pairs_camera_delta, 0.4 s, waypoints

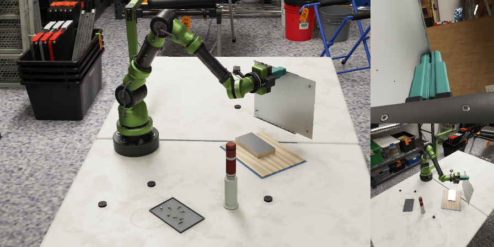R 331 -181 1897, 76 -32 56, -3 -88 -47, 2. Camera 1019, -4 -88 -47

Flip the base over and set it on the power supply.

position x=+18 y=+37 z=-35 rotation rx=+0.8 ry=+8.5 rz=+4.1 grip=-1
